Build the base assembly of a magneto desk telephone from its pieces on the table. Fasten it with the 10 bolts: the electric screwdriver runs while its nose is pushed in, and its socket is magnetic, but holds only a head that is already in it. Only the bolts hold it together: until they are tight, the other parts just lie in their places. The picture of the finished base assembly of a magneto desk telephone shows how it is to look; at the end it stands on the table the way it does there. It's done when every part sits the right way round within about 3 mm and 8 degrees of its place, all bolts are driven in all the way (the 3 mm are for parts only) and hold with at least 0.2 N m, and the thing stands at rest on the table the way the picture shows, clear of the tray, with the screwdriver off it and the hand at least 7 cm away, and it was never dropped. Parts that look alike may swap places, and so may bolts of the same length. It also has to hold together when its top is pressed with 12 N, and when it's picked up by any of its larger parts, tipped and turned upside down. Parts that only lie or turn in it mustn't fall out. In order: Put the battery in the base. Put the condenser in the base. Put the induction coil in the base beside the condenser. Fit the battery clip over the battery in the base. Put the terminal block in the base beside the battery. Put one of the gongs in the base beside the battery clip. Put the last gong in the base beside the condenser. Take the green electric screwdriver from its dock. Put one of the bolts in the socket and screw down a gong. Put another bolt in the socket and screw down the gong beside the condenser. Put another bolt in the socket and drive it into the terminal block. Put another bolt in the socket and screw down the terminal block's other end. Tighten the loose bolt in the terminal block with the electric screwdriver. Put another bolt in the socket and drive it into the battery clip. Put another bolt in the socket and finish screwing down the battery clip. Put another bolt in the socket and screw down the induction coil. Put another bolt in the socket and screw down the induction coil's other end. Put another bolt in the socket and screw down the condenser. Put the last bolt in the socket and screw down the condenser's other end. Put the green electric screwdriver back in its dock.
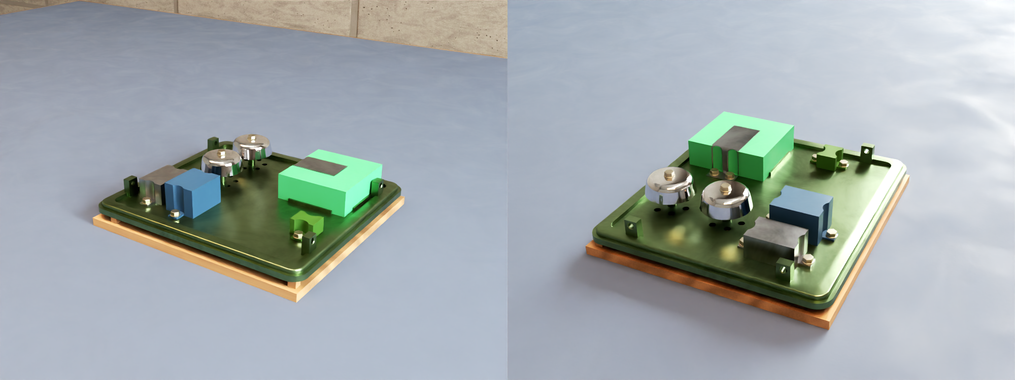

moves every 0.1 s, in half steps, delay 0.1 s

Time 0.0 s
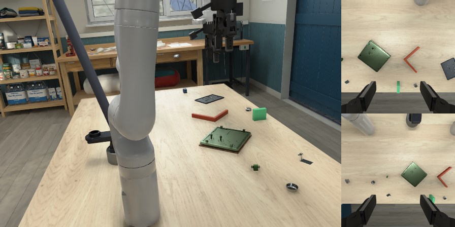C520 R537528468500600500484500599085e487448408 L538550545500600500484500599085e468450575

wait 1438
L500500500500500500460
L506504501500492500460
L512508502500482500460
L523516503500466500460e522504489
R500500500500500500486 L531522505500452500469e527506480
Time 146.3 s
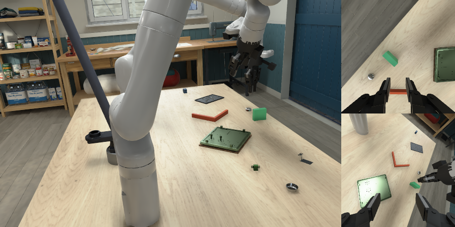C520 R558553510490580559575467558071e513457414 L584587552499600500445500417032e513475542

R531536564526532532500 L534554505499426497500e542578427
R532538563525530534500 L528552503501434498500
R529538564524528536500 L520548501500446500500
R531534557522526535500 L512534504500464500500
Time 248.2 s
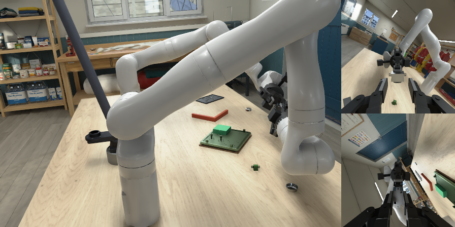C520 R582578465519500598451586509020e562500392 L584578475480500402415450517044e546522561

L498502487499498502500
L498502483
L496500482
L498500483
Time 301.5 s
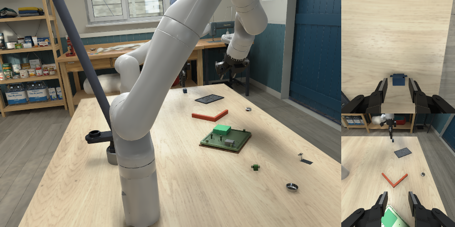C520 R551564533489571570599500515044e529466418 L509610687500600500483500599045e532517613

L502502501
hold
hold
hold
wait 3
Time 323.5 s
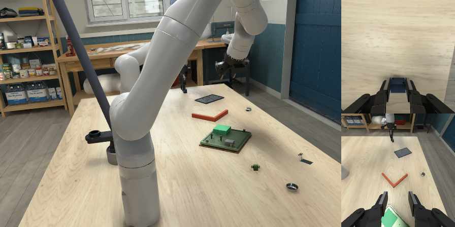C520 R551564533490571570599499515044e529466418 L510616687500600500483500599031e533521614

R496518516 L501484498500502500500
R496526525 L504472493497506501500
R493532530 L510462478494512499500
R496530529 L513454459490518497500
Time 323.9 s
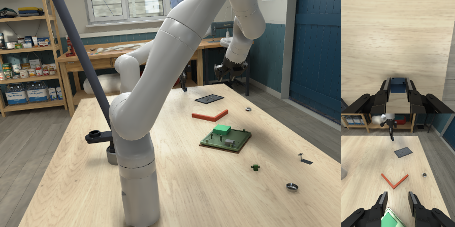C520 R550569538489571570599500516044e532469422 L511611685500600498487502599031e532517613

R496522525502500501500 L519450440488524496500e499460468
R497514514 L521452423486530497500
R498506508500500500500 L526458409484532496500
L529460404483532493500e499454452
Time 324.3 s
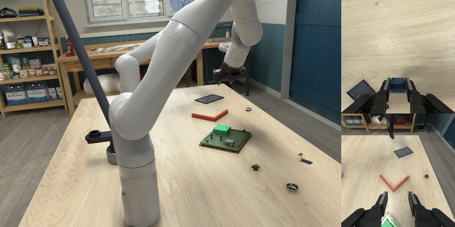C520 R549572542489571570599500516044e535472425 L515601670502599489508511599031e532507604

L532468399481534492500
L530470398482534491500
L529474400482532491500e496462448
L530472398483532489500
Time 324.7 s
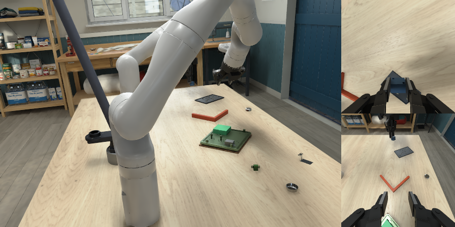C520 R550572542489571570599500516044e535472425 L521595649504597476532521592031e531498592

L530472398483532489500
L528474397484532487500e488462446
L530478398484532487500
L530478398485532485500
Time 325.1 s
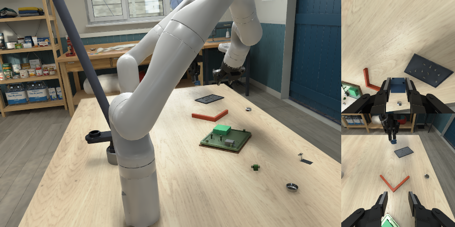C520 R550572542489571570599500516044e535472425 L527590630506594466553526581031e529492584

L533476397485532485500e482466449
L536478395486530483500
L536480395484530483500
L531480396485528481500e480474457
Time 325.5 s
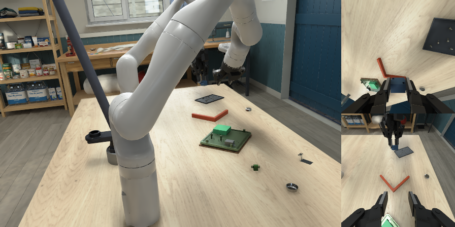C520 R550572542489571570599500516044e535472425 L534586607507589455572526564031e525484572

L529482395485528481500
L531482396486528479500
L530484398486528479500
L528484397485528478500e480482466
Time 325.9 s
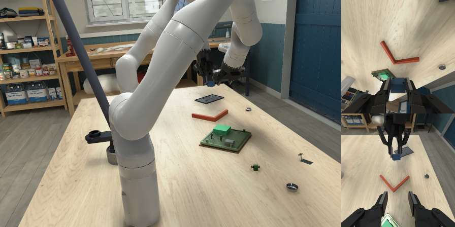C520 R550572542489571570599500516044e535472425 L541582582509582443589519542031e519477561

L527486399485526476500
L526486401485524476500
L524486413489522478500e483488473
L519488426490518481500
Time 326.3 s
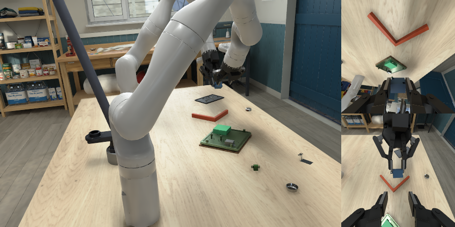C520 R550572542489571570599500516044e535472425 L546579564510575435597508525031e516475556

L515490447491512486500
L509494466494508490500
L504496484
hold
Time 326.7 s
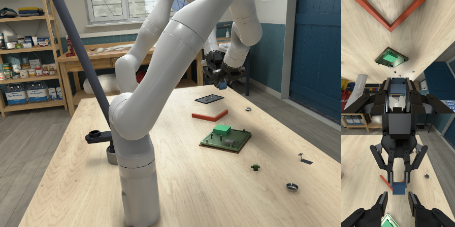C520 R550572542489571570599500516044e535472425 L548578554511571430599500516031e514473552

hold
hold
hold
hold
hold
hold
hold
hold
hold
L500498500
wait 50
R500502504
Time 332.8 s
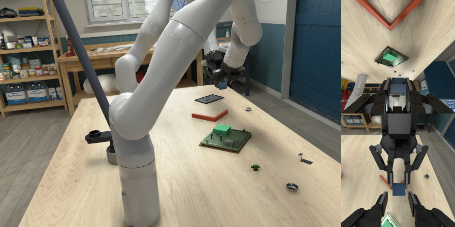C520 R550572542489571570599500516044e535472425 L549577553512571430599500516031e514473552

R499504506
R499508511
R501510512
R500512513
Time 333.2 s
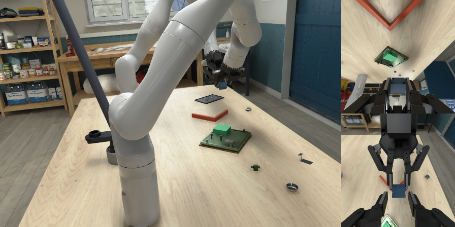C520 R549574544489571570599500516044e535473427 L549577553511571430599500516031e513473552

R498512512
R499510511
R500506504
hold
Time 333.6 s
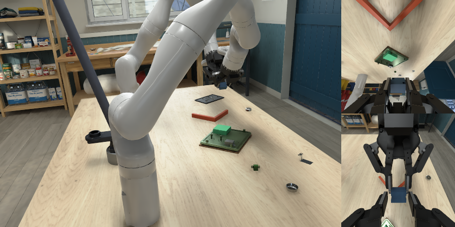C520 R549576546489571570599500516044e536474429 L549577553511571430599500516031e513473552

hold
R500500500500500500478 L500500500
hold
hold
hold
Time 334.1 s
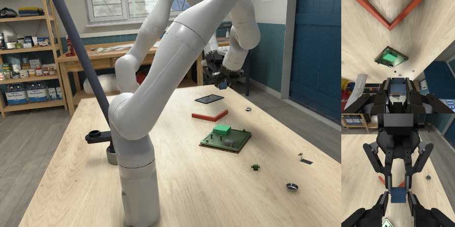C520 R549576546489571570599500516032e536474429 L549578553512571430599500516031e514473552

hold
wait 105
L500500500500500500514
L500500500500500500510
hold
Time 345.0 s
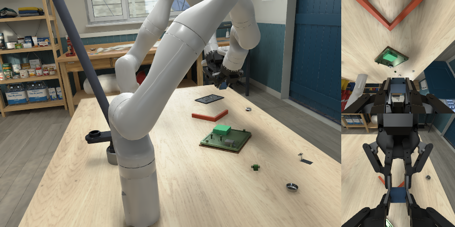C520 R549576546489571570599500516031e536474429 L548578553511571430599500516038e514473552

hold
hold
L499498502
L497494505
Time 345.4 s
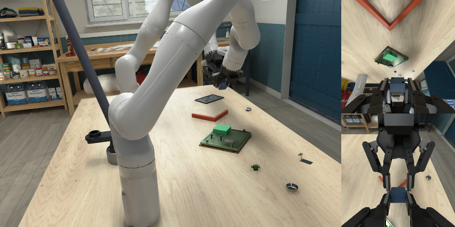C520 R549576546489571570599500516031e536474429 L548578553511571430599500516041e514473552

L499490511504500500500
R501500498499500502500 L498486517511500501500
R500502491495502502500 L496484520517502502500
R501504478489506503500 L497484526523500503500
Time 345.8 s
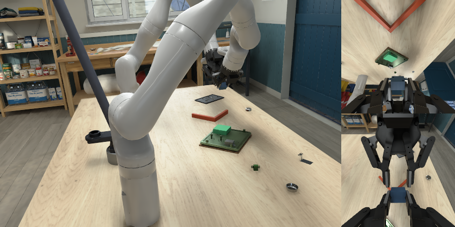C520 R549576545488571569599501515031e536474430 L548575556511574434599500516041e510470551

R499508459483510507500 L499488527528500506500e466484457
R500516441477516508500 L501490528533500506500
R500524428472520510500 L501492528536502506500
R498528419465524511500 L501492528537500506500
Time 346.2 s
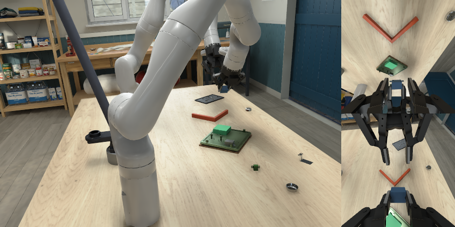C520 R549579536490579560600508506031e527468431 L548573562508587451599500516041e502466542

R502532412463526510500 L503496529537500506500
R502534412464526508500 L504496530537500506500
R502540412463528505500 L504498531537500506500e485514440
R498542415463528505500 L504498527536502506500
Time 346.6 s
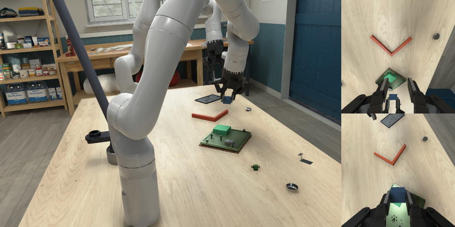C520 R549585520493590543598514487031e519465435 L548572568505596472599500516041e497466534

R499548418464528503500 L503498524531502505500
R501554421463528501500 L503500520527500505500
R499560434466528500500 L502502513520500504500
R498562449470526497500 L500502504512500502500
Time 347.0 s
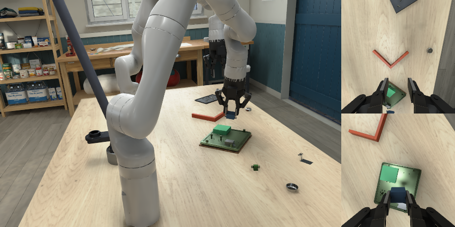C520 R550596501497598517592509461031e512465445 L549571573501600496599500516041e495470521

R498556465474520497500
R498544478481514497500 L499500502502500501500
R501528489490508497500
R500518496496504500500
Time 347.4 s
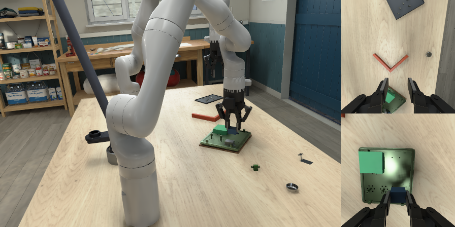C520 R549607494500600501586501448031e511470455 L549571574500600500599500516041e495471520

hold
hold
hold
hold
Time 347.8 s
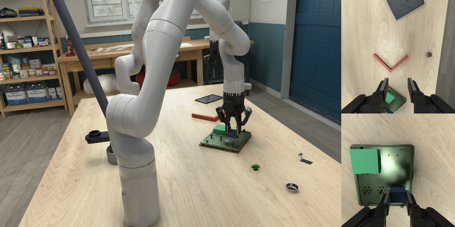C520 R549608494500600500585500448031e511471456 L549571574500600500599500516041e495471520

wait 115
R500502500
R500506500
R498512499498500499500
R498516499
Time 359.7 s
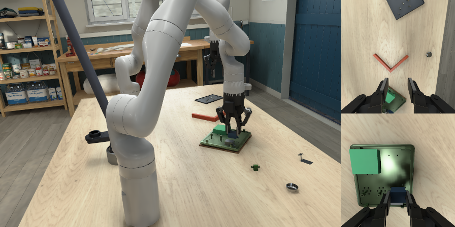C520 R549609494500600500585500447031e511471456 L549571574500600500599500516041e495471520

R500518500
R501516498
R500512500
R500508500
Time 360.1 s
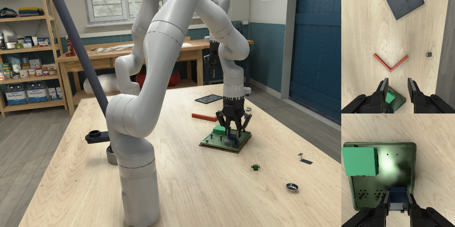C520 R549613494500600500585500448031e512473458 L549571574500600500599500516041e495471520

R500506500
hold
R500502500
R500502500
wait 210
R500502500500500500514
R500502500500500500507
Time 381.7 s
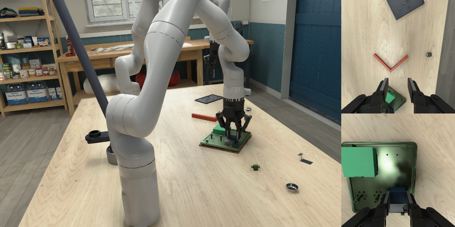C520 R549614494500600500585500448031e513474458 L549571574500600500599500516041e495471520

hold
hold
hold
hold
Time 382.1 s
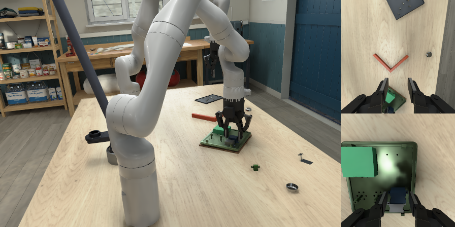C520 R549614494500600500585500448045e513474458 L549571574500600500599500516041e495471520

hold
hold
R500498500 L502500496498502499493
R500496500 L504498488496506500500
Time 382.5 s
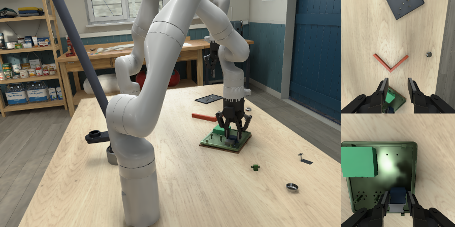C520 R549614494500600500585500448038e513474458 L549571574500600500599500516041e495471520

R500488500500502500500 L506496476490512497500
R500478500500506500500 L511492463482520495504
R506466497501514498500 L516488449477528492500
R517456489500526500500 L521486436473534490500e492480536
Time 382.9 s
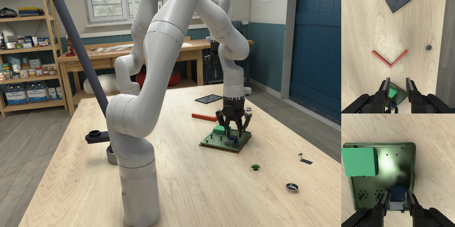C520 R549611494500600500584500446038e512473457 L550570569502600492600499507034e494468523

R530452478500542500496 L521486427470536488500
R547452468500556500500 L520486425469538486500
R558460459500566500500 L520484425469538481500
R569468453499572502500 L521484423470536479500e502490530
